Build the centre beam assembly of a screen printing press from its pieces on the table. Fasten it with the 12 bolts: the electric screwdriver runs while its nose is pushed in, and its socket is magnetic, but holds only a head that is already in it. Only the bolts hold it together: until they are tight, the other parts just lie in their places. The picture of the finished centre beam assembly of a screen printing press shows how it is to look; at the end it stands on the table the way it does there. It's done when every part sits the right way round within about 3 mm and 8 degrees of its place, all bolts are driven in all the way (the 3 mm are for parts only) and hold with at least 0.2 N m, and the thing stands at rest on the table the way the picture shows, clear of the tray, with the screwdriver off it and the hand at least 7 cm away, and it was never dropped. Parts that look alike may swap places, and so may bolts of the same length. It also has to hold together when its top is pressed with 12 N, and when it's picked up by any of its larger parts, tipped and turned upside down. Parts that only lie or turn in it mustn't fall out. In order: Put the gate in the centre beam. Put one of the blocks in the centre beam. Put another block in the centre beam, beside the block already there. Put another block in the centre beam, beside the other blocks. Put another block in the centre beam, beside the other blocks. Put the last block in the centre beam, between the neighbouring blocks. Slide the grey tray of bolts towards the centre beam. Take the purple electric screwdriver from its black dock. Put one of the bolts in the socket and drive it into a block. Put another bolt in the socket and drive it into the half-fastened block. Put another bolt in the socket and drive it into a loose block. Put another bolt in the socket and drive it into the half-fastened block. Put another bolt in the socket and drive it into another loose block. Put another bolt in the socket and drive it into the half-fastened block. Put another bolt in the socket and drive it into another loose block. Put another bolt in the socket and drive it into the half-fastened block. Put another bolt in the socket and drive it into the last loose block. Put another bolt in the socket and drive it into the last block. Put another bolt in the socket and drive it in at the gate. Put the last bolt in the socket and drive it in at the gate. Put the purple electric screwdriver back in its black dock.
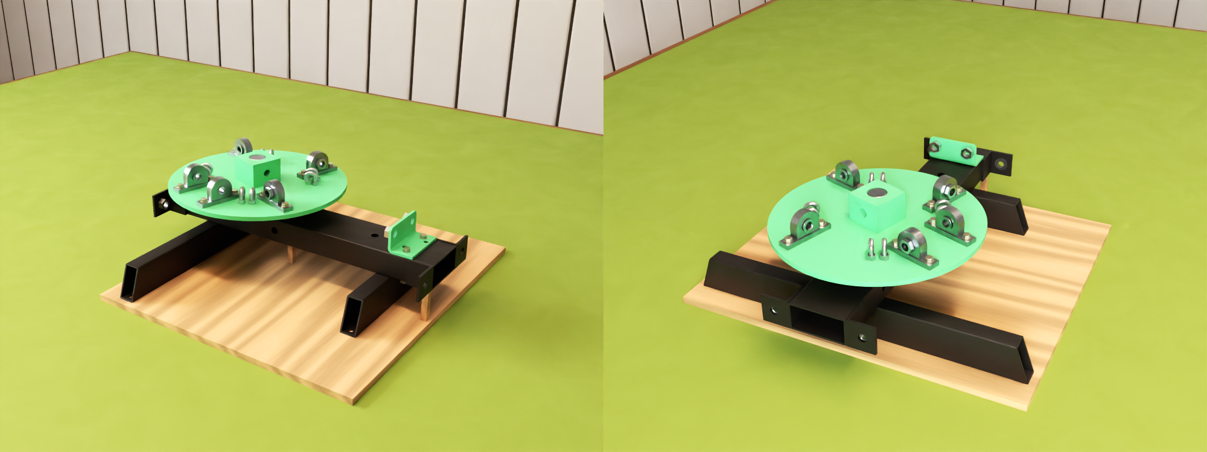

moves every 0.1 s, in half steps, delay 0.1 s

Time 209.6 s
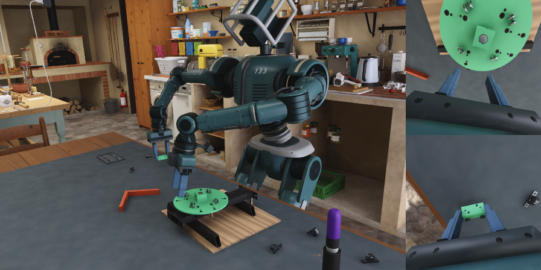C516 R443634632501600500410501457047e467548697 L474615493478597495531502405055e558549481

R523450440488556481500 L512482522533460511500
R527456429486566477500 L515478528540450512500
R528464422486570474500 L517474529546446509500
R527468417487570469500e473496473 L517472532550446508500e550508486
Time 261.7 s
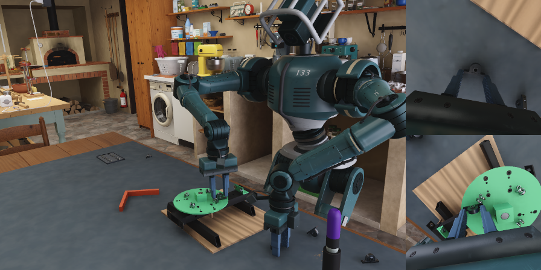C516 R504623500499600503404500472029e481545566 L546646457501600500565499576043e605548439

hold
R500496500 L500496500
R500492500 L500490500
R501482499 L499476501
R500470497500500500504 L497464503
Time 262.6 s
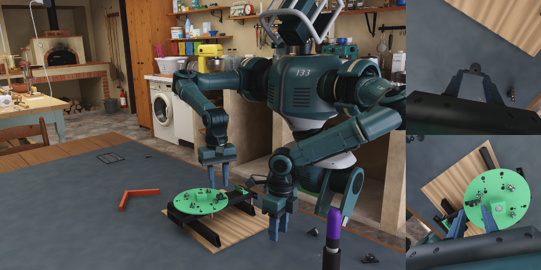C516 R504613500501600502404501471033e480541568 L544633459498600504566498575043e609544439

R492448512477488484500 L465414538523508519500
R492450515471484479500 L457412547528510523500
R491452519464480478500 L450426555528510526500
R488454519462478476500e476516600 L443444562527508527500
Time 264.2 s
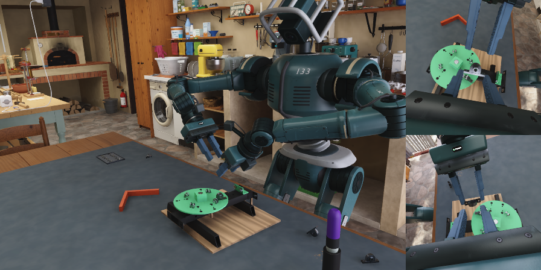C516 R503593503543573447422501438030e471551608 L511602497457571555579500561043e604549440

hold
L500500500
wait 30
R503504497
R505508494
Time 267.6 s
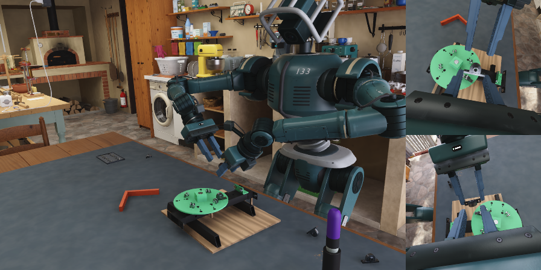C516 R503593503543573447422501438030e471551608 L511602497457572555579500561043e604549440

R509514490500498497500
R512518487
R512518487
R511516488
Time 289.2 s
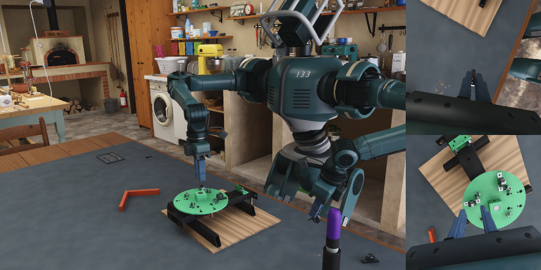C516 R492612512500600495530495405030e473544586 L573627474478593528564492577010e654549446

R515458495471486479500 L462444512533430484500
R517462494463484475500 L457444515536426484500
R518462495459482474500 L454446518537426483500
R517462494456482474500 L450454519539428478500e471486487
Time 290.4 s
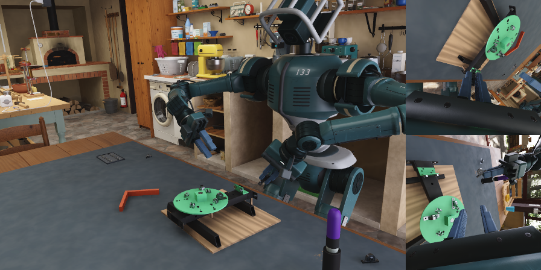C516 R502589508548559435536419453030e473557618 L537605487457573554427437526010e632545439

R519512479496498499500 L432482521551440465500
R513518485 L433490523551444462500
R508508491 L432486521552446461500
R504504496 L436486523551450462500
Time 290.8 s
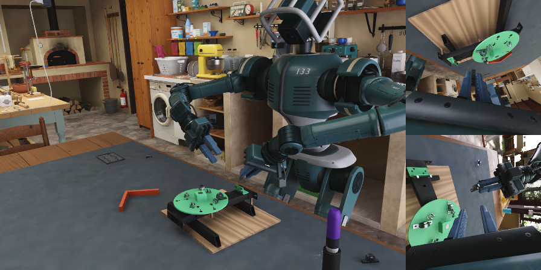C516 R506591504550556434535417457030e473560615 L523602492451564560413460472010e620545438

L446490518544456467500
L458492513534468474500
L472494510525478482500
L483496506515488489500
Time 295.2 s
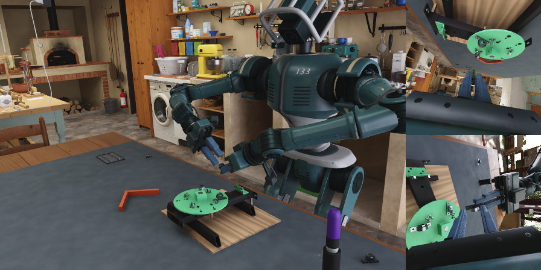C516 R507593503549556433535417456030e473560614 L511599496447556564422497438010e608546439

R515514484
R511512485500502500500
R509510487
R507508490
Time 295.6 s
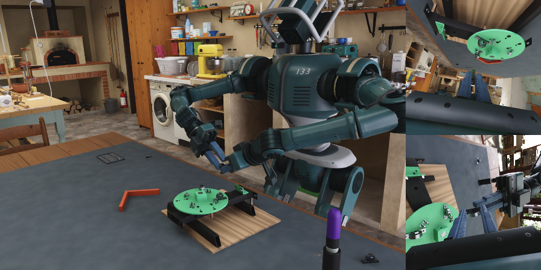C516 R510595499548555432534417457030e473562611 L511599496447556564422497438010e608546439

R504506493
hold
hold
R500500500500500500470
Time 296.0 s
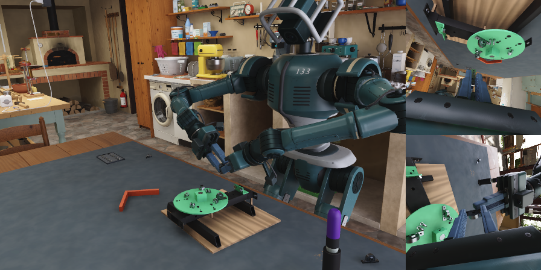C516 R511596498548555432534417456030e473563609 L511599496447556564422497438010e608546439

hold
hold
hold
hold
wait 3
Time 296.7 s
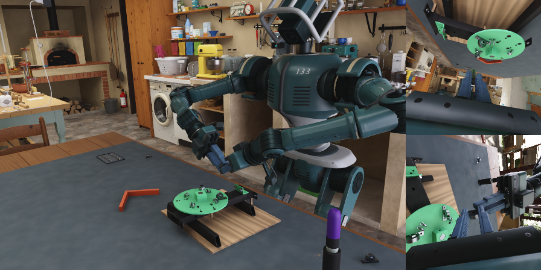C516 R510597498548555432534417456021e473563609 L511599496447556564422497438010e608546439

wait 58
L500500500500498500517
hold
hold
hold
L501500499
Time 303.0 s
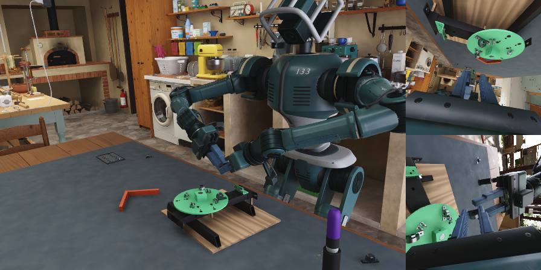C516 R510596498548555432534417456021e473563609 L511599496446556564422497437027e608546439

R497498503 L503496497
R493496507501500499500 L508492491
R489492512504502498500 L512486484
R482492511511508497500 L521480474500502500511
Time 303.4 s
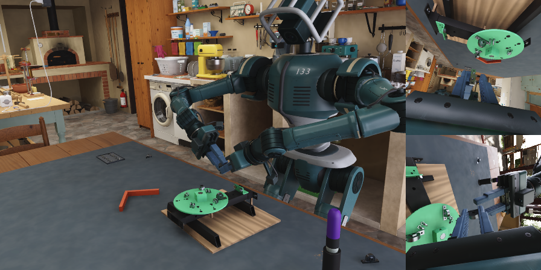C516 R510596499549555432534417456021e473563610 L512598495446556564422497437027e609545439

R475494510521516492500 L531476466497502500500
R471502506532524489500 L545482460493502499500
R466510502543532485500 L559494456487506496500
R467516497550540484500 L574508454478508494500
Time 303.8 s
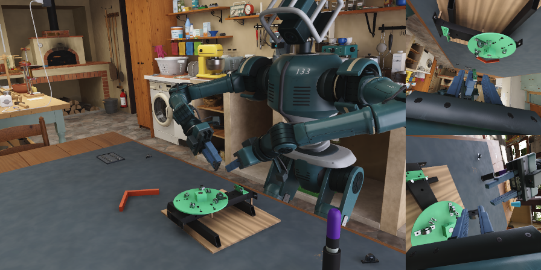C516 R505595500545562436524423441021e472558610 L518594488447557563422496438038e618543438

R463520496553546483500 L587518452471510493500
R463520496553550486500e497454456 L597524450470512491500
R463520496550552489500 L600526450468514490500e576490512
R464520495549556491500 L601526449468516490500
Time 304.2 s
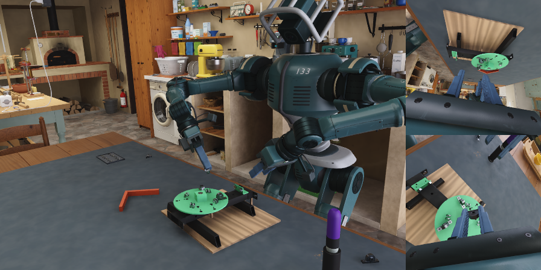C516 R497600500535579450493449414021e471551603 L535597478454570554418489444038e632539439

R464524495548558492500 L598528449467516489500
R462518495544560497500 L597526448468516487500
R462518495543562501500 L597526448470518486500
R460518496541564502500 L600526447470518486500
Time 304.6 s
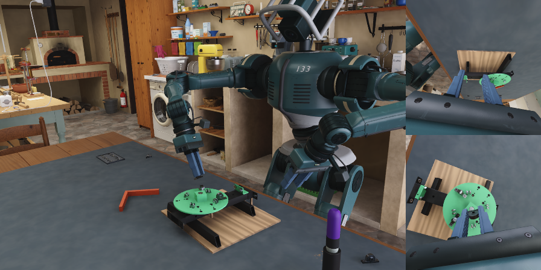C516 R489605499522592468455481413021e472544592 L556603468465584541411484457038e648540443

R462518495538564505500e516472444 L600528447470518486500e567522534
R462518497536564508500 L598534449471518484500
R464518497532562510500 L593542449471520484500
R469522496525554512500 L584552452472520483500
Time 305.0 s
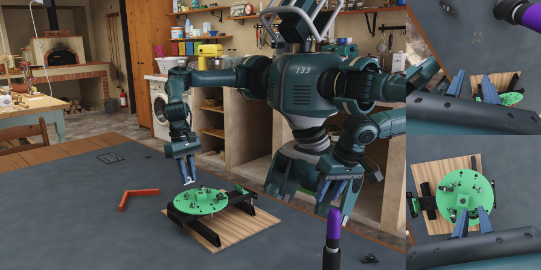C516 R480609499509599488420500440021e475539580 L577609457478594525405485472038e662544450

R477528498520542510500 L576566456474520481500e528516520
R486532498513530506500e513506468 L568574462475518483500
R493530499507516504500 L558578469478516485500e509508508
R496524499502506504500 L543572480483512489500
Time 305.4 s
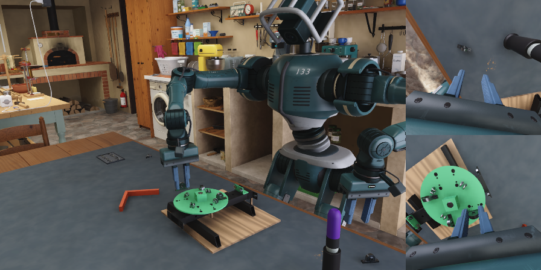C516 R475614499501600502405501469021e478539571 L593622447492599509401493487038e668546454

R500522503 L531564487488508492500
R500506500 L512542492493504496500
R501504501 L504530498
L500516500
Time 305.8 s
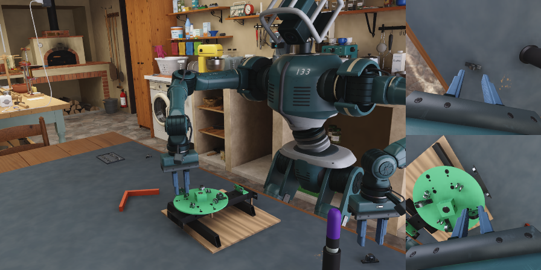C516 R475618499499600503404500471021e479541570 L600635444498600500400498495038e667547453

hold
hold
hold
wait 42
R500502500 L501504499
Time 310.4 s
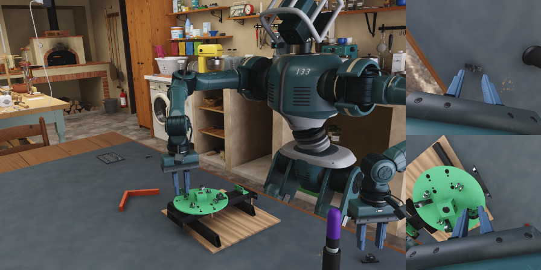C516 R475618499499600503404500471021e479541570 L600637444498600500400498494038e666547453

R500504500 L501510499
R500508500503500500500 L503518500
R499512501e504498493 L504524501
R499514501 L504526501
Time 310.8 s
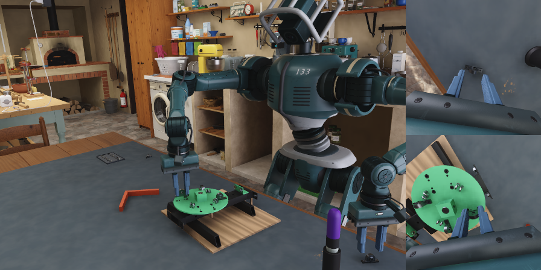C516 R475619499499600504404500471021e479542570 L600640444498600500400498494038e665547452

R500514500 L501524501500502500500
R500514500 L500520500
R500510500 L499512499500500500500
R500506500 L500506500
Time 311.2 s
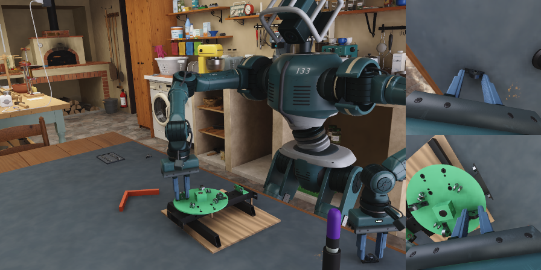C516 R475622499499600504404500471021e479542569 L600645444498600500400498495038e663547450

R500504500
hold
hold
L500500500500500500462
hold
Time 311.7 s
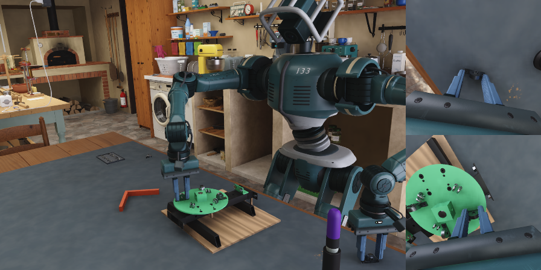C516 R475623499499600504404500471021e479543569 L600645444498600500400498495038e662547450

hold
hold
hold
hold
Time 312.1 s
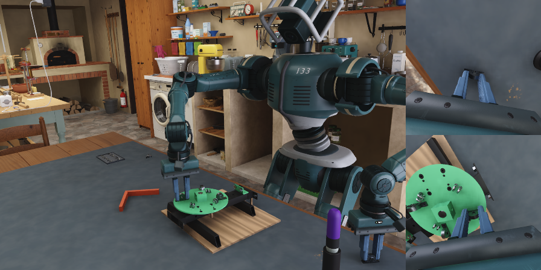C516 R475623499499600504404500471021e479543569 L600645444498600500400498495021e662547450

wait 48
R500502500500500500514
R500502500500500500508
hold
hold
R499498499
R499496499 L500492500
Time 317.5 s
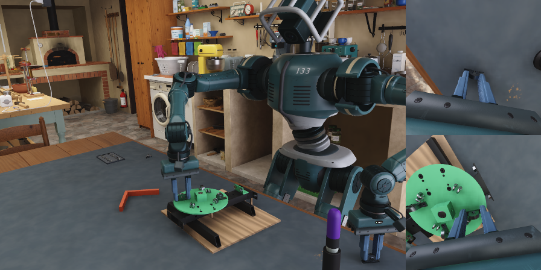C516 R475623499499600504404500471029e479543569 L600645444498600500400498495021e662547450

R500492500 L500482500
R501484501 L500464500
R501474501 L501444501
R500460503 L501422501
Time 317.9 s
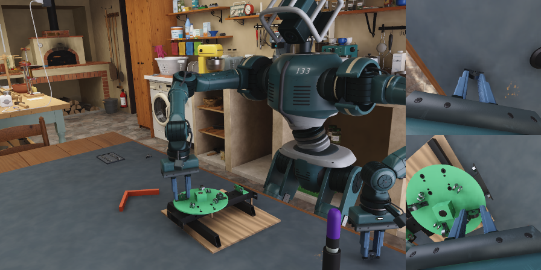C516 R474621499499600504404500471029e479542569 L600641444498600500400498495021e665547452

R499452507 L501410501
R500452521 L500406500
R503458538 L499410501
R505464556 L499426501
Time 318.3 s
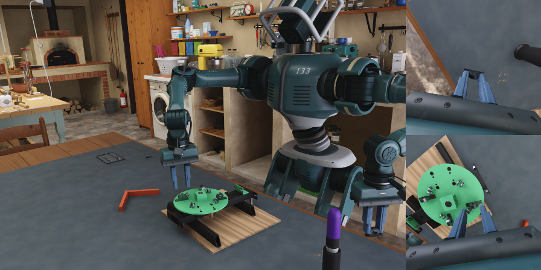C516 R475612501499600504404500471029e478537573 L601623444498600500400498495021e672546457

R505470572 L499444501
R505474586 L499464499
R506478595500502500500 L499482499
R506478600 L499494499
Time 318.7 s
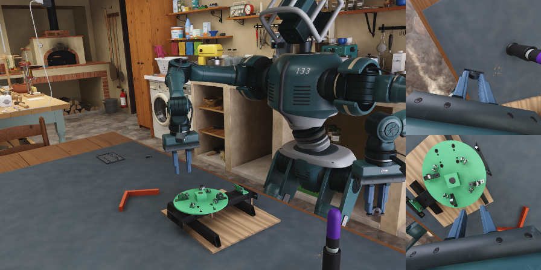C516 R476606515499600504404500471029e474531587 L601611445498600500400498495021e674546459

R504478599
R504480588
R505484575e506490576
R502490554
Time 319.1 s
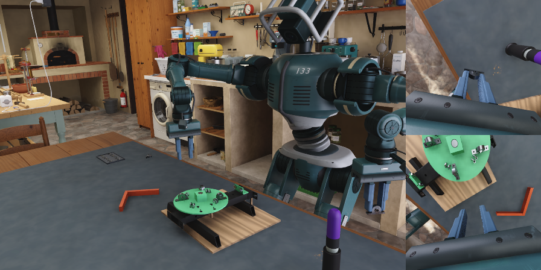C516 R477601535499600503404499472029e472529608 L600610444498600500400498495021e674546459

R500494535
R501498517
hold
R500500500499500499500
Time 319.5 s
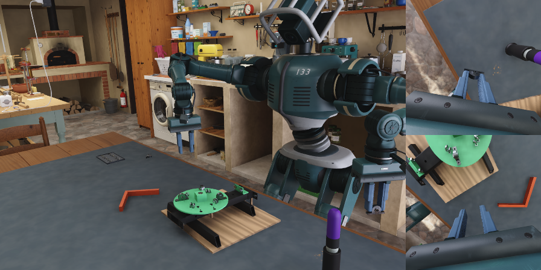C516 R477599543499600503404500472029e473528616 L600610444498600500400498495021e674547459

hold
hold
hold
hold
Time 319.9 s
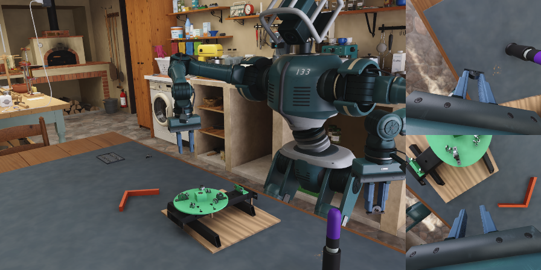C516 R477599543499600503404500472029e474528617 L600610444498600500400498495021e674547459

B500499500
B500496500
B500492500
B500489500
B500485500
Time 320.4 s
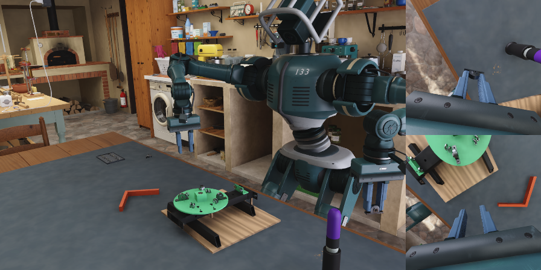C516 R476599544499600503404500472029e473528618 L600610445498600500400498495021e673547460

B500482500
B500478500
B500475500
B500472500
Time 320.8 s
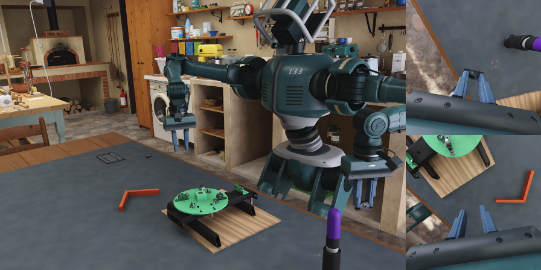C516 R472599550499600503404500472029e468528623 L595610451498600500400498495021e668547466

B500470500
B500468500
B500466500
B500464500
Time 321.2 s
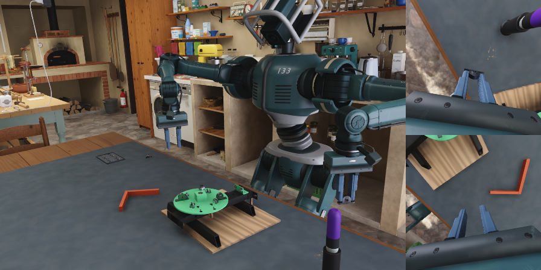C516 R464599560499600503404500472029e460528633 L587610461498600500400498495021e660547476

B500462500
B500461500
B500460500
B500459500
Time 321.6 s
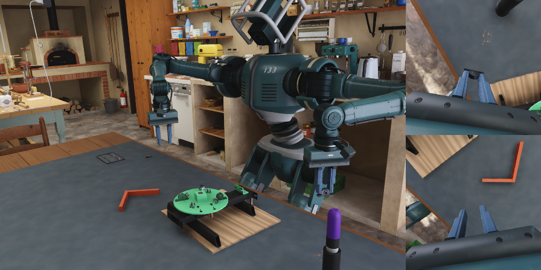C516 R454599572499600503404500472029e450528645 L577610473498600500400498495021e651547488

B500460500
B500460501
B500461501
B500461500
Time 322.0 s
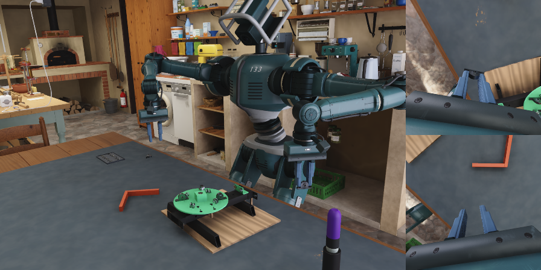C516 R443599585499600503404500472029e439528658 L567610486498600500400498495021e640547501

B500462500
B500464500
B500466500
B500468500
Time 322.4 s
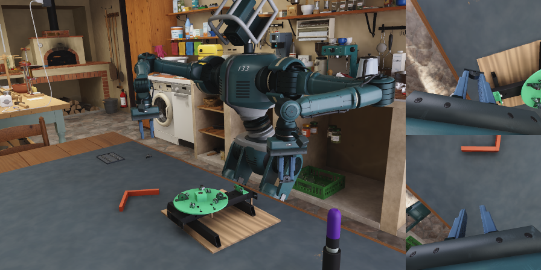C516 R433600597499600503404500472029e429528670 L557610499499600500400498495021e630547513

B500470500
B500473500
B500476500
B500479500
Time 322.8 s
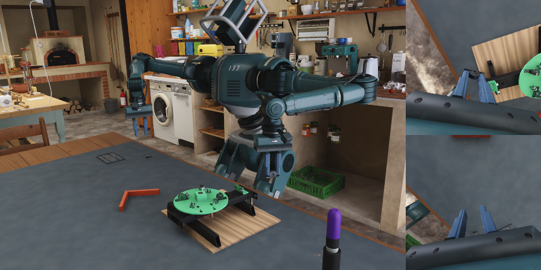C516 R425600607499600503404500472029e421528680 L548610508498600500400498495021e622547523

B500483500
B500486500
B500490500
B500493500
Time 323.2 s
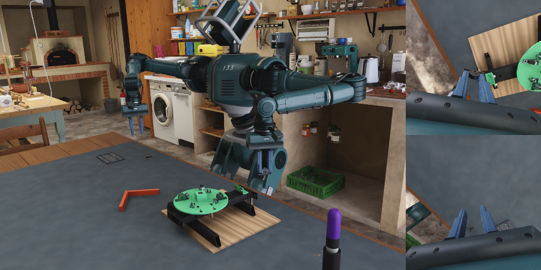C516 R420599613499600503404500472029e417528686 L544610514498600500400498495021e617547529

hold
hold
hold
hold
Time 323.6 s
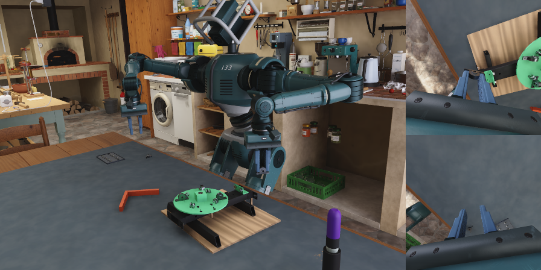C516 R419599615499600503404500472029e415528688 L543610516498600500400498495021e616547530

hold
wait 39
R500500500500500500530
R499504507500496500500 L493500496500506500500
R501510517500490500500 L483500489500512500500
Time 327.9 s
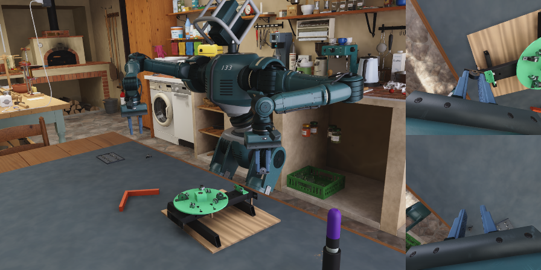C516 R419599615499600503404500472034e415528688 L543610516498600500400498495021e616547530

R499520534500480500500 L467502480500524500500
R497530551500470500500 L451502471500536500500
R496538567500460500500 L433502461499550501500
R498542579500452500500 L421502453499560501500
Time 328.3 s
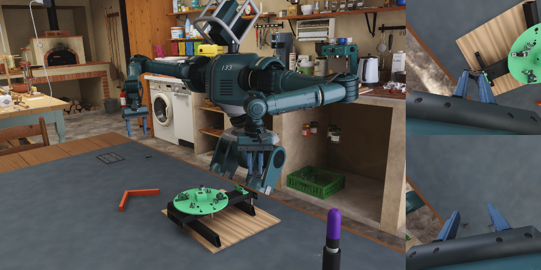C516 R419604622499600502410500456059e416531694 L535610511499600501401499516021e610545525

R498546588500446500500 L413504447499566501500
R498550591500446500500 L410504447499566501500
R498552591500446500500 L411502446499568501500e406488463
R497552592500446500500e548536581 L413502444499568501500
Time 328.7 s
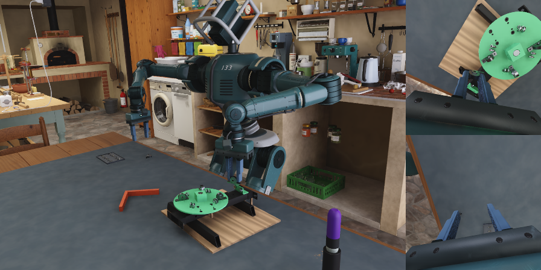C516 R419614640498600501433500426059e422538711 L517611500498600501419498559021e592544515

R496552591503446500500 L413506444499566501500
R497552586503448500500 L416510450497562500500e409500484
R498550577500452500500 L427512455499554501500
R497552565500462500500 L445518463499544501500
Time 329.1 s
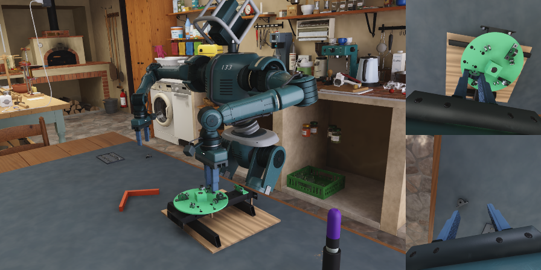C516 R419625658498600501466500406059e432544727 L499613489499600502455498589021e572543510

R498548547501474501500 L465524473499530501500
R498540526501484501500 L479526484497518500500
R498528511500492500500 L493522493
R499518504 L500516497
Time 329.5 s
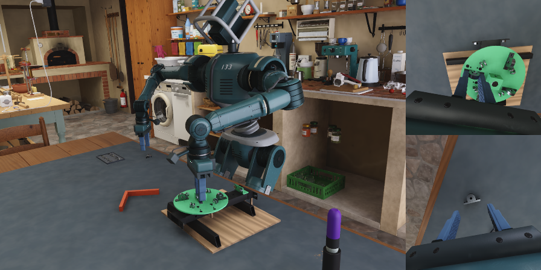C516 R419635666497600501483500401059e437546732 L492618485499600501473498596021e561545509

R499510501 L501510499
hold
hold
hold
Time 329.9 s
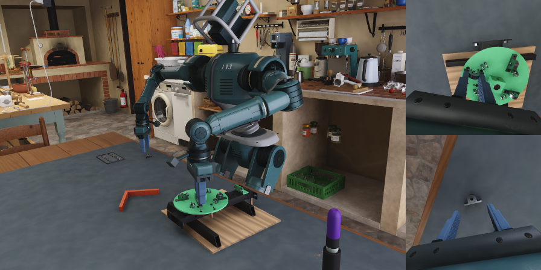C516 R418636666498600501483500401059e437546732 L492619484499600501473499596021e561546509

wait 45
R500506500500498500500e500508500 L501502501
R499514501 L500504503
R499524501 L500510503501500499500
R499530501 L499514501
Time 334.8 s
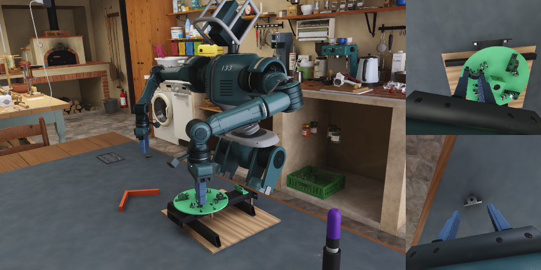C516 R418638666498600500484500401059e436547731 L492620485499600501473499596021e561547509

R499530499500498500500 L500518500e492500500
R500524500e492506490 L500514500
R501516499 L500510500e497500500
R501510501e503510503 L501508501
